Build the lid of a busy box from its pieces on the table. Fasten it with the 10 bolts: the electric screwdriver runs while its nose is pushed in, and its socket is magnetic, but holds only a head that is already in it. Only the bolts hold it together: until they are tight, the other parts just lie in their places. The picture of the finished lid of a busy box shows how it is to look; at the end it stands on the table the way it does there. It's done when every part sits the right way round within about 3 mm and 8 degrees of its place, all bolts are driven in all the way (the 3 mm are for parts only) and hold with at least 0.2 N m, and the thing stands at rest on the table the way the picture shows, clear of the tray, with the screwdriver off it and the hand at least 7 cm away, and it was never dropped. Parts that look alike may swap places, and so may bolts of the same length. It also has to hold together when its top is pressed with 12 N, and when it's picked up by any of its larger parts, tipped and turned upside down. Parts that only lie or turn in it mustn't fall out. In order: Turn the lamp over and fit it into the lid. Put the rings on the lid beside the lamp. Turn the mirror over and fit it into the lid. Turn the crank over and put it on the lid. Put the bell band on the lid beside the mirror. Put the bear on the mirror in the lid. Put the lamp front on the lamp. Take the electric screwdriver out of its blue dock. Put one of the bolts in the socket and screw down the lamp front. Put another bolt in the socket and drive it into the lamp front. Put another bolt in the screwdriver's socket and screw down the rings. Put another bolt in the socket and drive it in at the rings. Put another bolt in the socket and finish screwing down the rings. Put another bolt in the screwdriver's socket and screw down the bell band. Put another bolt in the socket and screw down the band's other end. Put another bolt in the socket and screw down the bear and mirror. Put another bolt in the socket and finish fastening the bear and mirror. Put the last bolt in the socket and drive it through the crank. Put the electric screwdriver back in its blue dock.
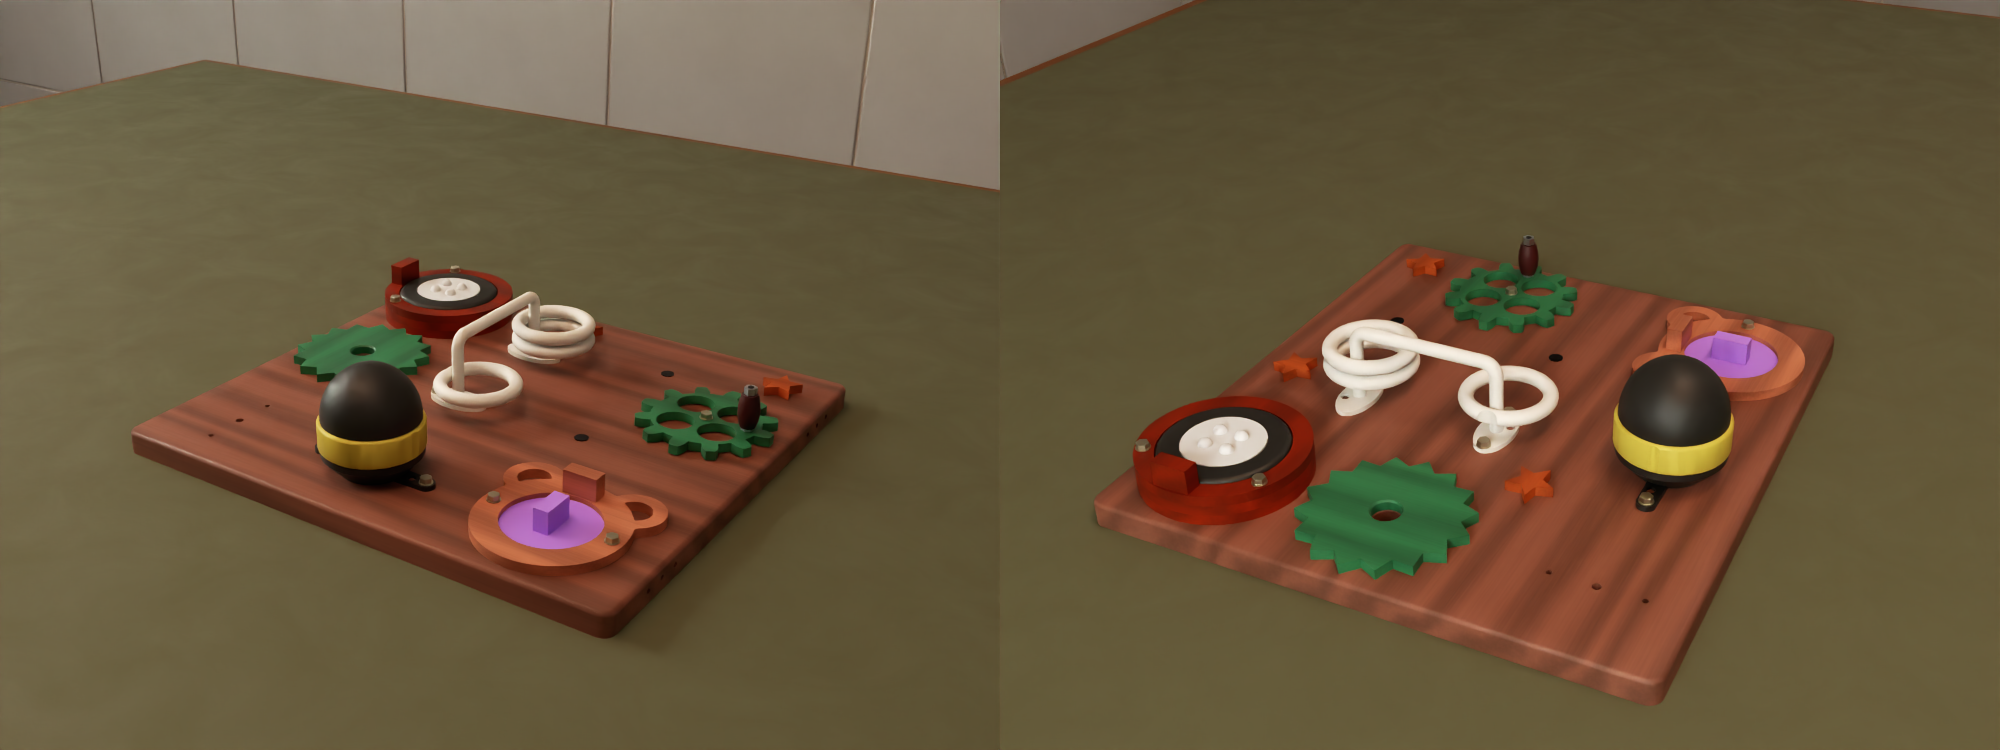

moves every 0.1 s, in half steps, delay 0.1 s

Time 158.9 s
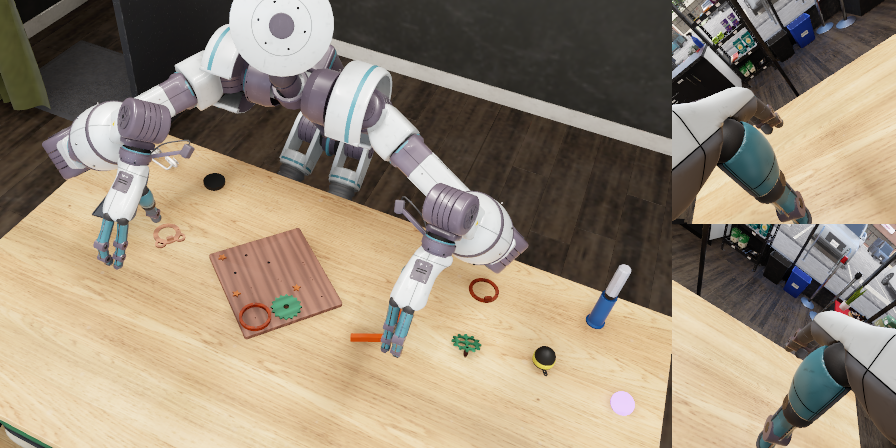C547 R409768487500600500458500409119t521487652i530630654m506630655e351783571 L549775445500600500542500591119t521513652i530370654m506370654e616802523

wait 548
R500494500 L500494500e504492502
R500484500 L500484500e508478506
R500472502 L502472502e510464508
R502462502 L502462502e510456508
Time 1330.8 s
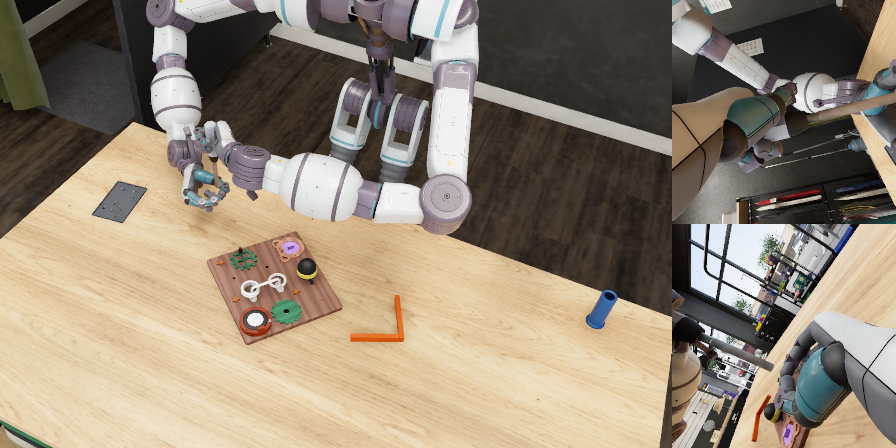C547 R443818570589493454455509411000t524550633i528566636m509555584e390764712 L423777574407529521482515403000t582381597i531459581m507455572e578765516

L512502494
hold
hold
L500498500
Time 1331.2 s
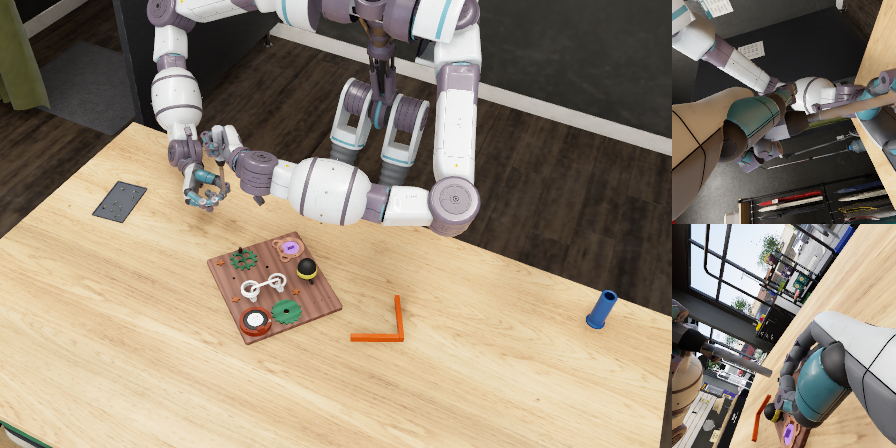C547 R443818570589493454455509411000t524550633i528566636m509555584e391764712 L426778573407529522482515403000t582381597i531459581m507455572e580765516

hold
hold
hold
hold
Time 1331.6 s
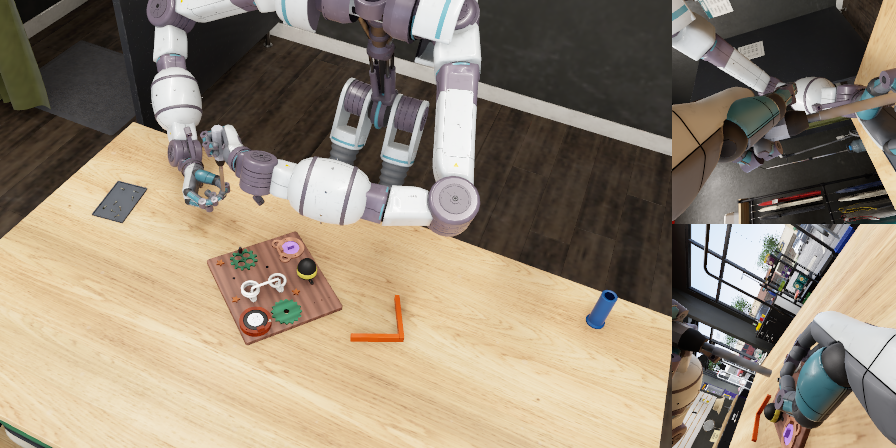C547 R443818570589493454455509411000t524550633i528566636m509555584e391764712 L426777573407529522482515403000t582381597i531459581m507455572e580765516

hold
hold
hold
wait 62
L500498494
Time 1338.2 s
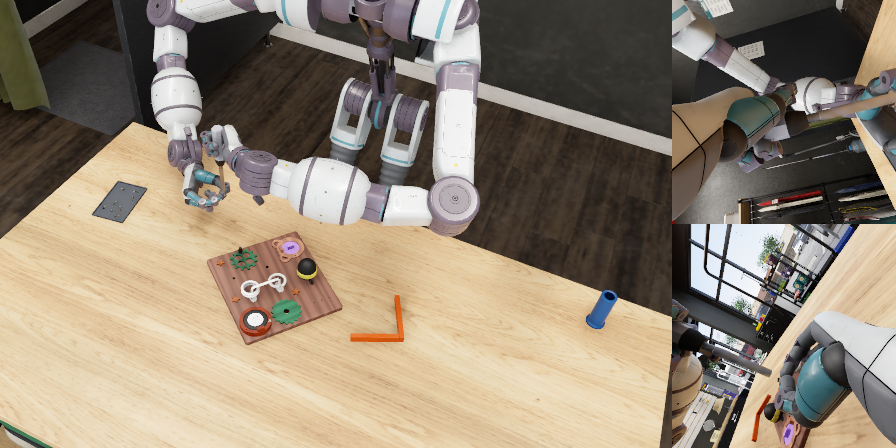C547 R443818570589493454455509411000t524550633i528566636m509555584e391764712 L426777573407529522482515403000t582381597i531459581m507455572e580765516

L497494484500504498500
L493492474500506498500
L491492472500508500500
L496498496500508500500
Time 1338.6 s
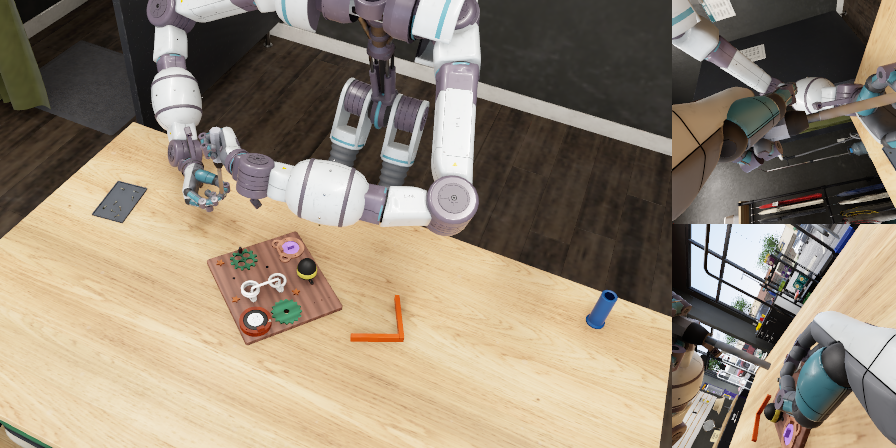C547 R443818570589493454455509411000t524550633i528566636m509555584e391764712 L425776570407529524480515403000t582381597i531459581m507455572e579765516

L503504522
L509506534
L509504526
L506502512
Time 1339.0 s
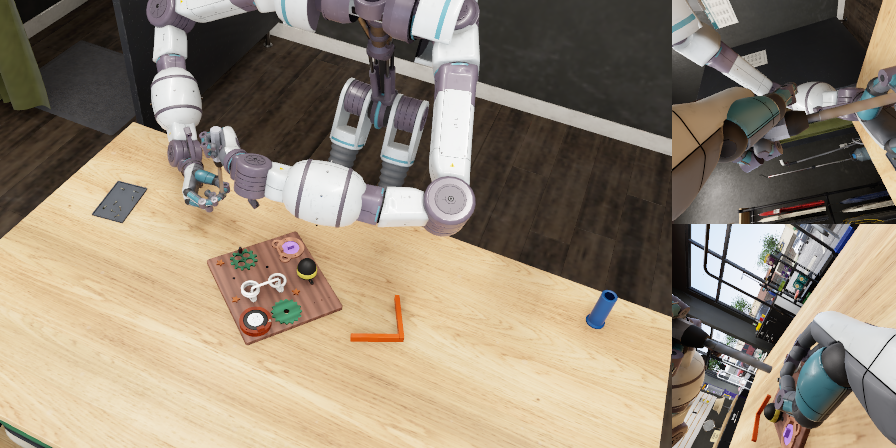C547 R443818570589493454455509411000t524550633i528566636m509555584e390764712 L426777574408529527477515404000t582381597i531459581m507455572e578766517

hold
hold
hold
hold
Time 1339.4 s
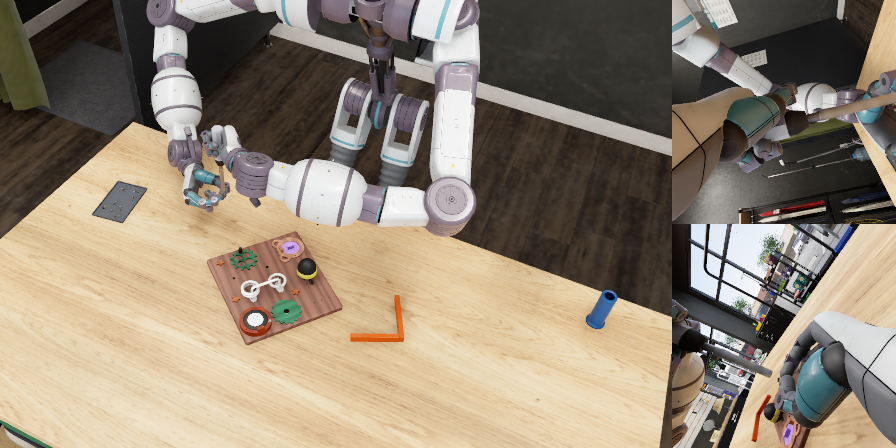C547 R443818570589493454455509411000t524550633i528566636m509555584e391764712 L426778574408529527477515404000t582381597i531459581m507455572e578766517

hold
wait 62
L500498502
L500496508
L499494518
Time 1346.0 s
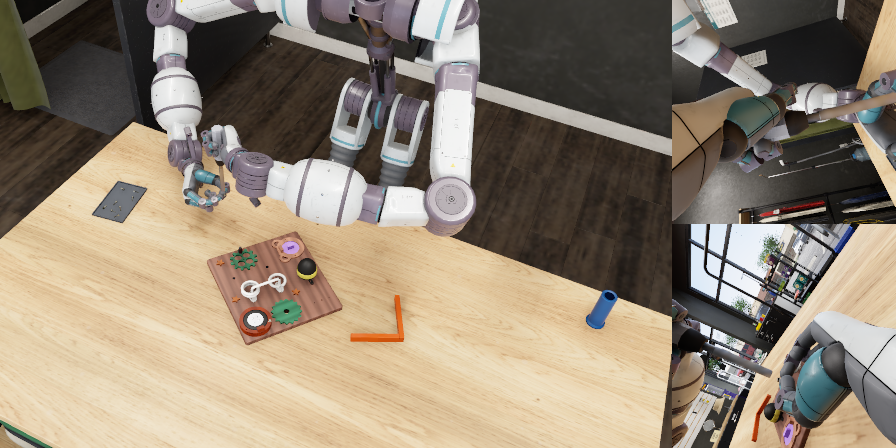C547 R443818570589493454455509411000t524550633i528566636m509555584e391764712 L426777575408529527477515404000t582381597i531459581m507455572e578766517

L499492528500498498500
L499492532500496498500
L502496510
L503502480
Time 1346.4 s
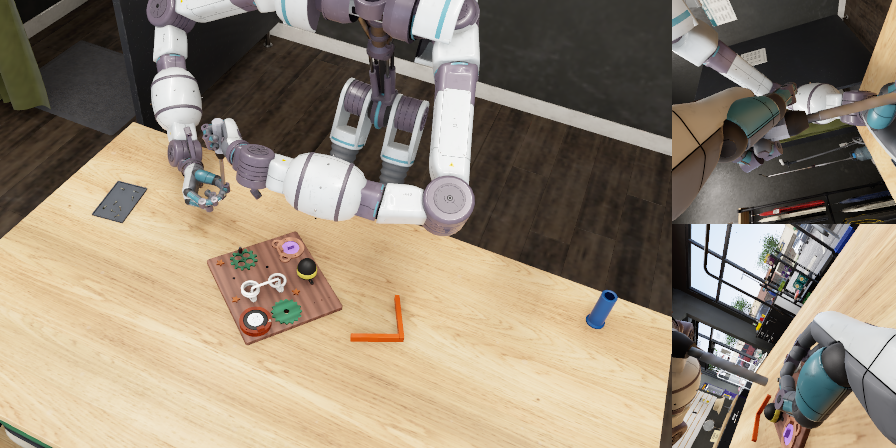C547 R443818570589493454455509411000t524550633i528566636m509555584e391764712 L426776580408529525478515404000t582381597i531459581m507455572e577765516

L505506466
L503504472
L500502486
hold
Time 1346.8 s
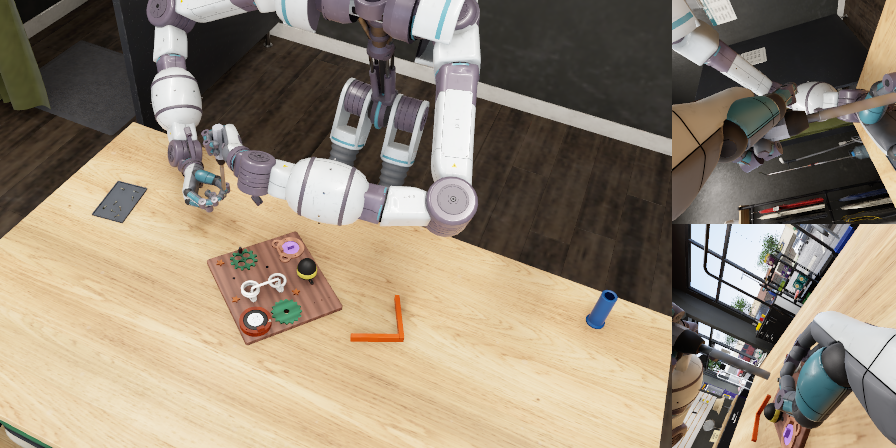C547 R443818570589493454455509411000t524550633i528566636m509555584e391764712 L426777574408529526478515404000t582381597i531459581m507455572e579766516

hold
L500498500498498498500
hold
hold
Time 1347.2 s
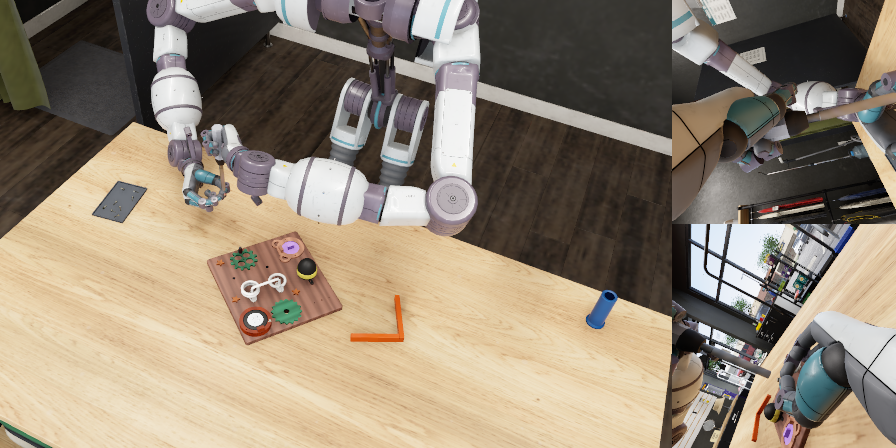C547 R443818570589493454455509411000t524550633i528566636m509555584e390764712 L426777574408529524479515403000t582381597i531459581m507455572e579765516

hold
hold
hold
hold
hold
hold
L500500500
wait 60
L502498506
L502496514
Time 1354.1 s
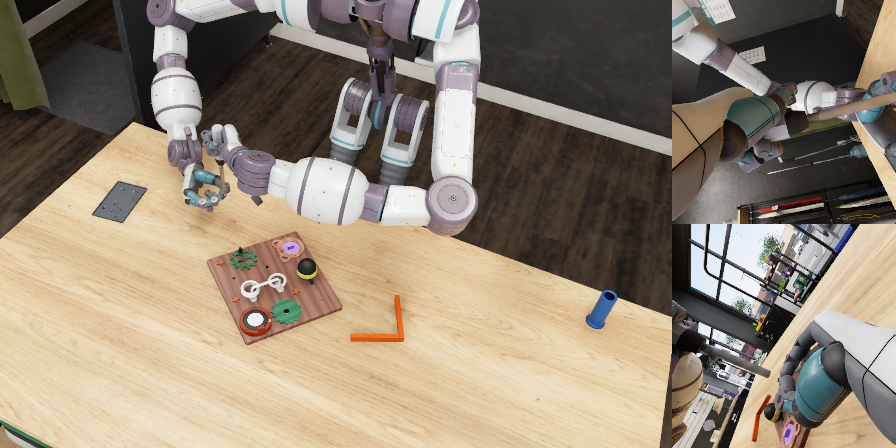C547 R443818570589493454455509411000t524550633i528566636m509555584e391764712 L426777574408530525479515403000t582381597i531459581m507455572e579765516

L503494526502500500500
L503490534
L501496516
L500502486
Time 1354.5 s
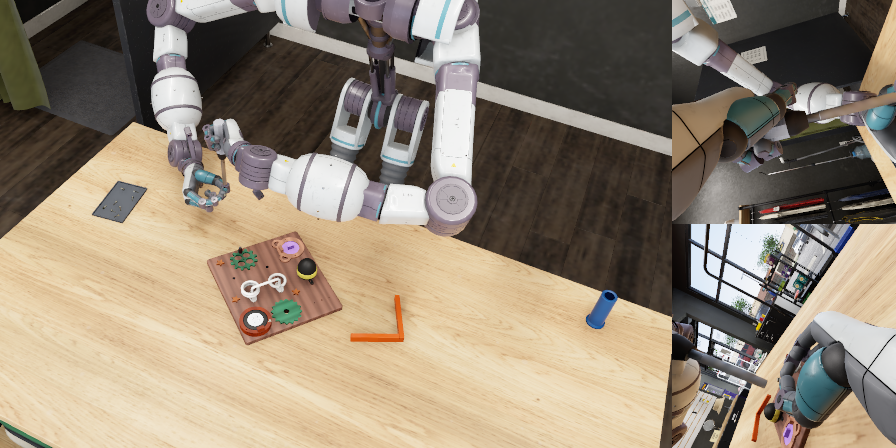C547 R443818570589493454455509411000t524550633i528566636m509555584e391764712 L426776579408529525479516403000t582381597i531459581m507455572e578765516

L499510468
L499506472
L499502484
hold
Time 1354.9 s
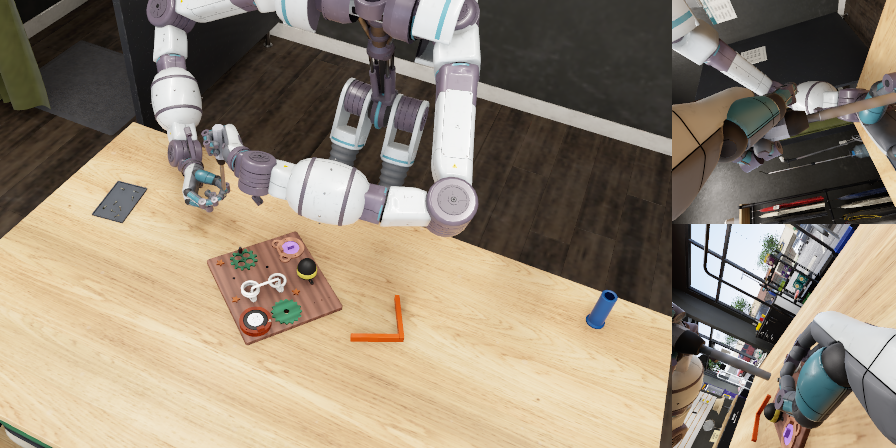C547 R443818570589493454455509411000t524550633i528566636m509555584e391764712 L426777574407529525479516404000t582381597i531459581m507455572e579766517

L500500500
hold
hold
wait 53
L502498504
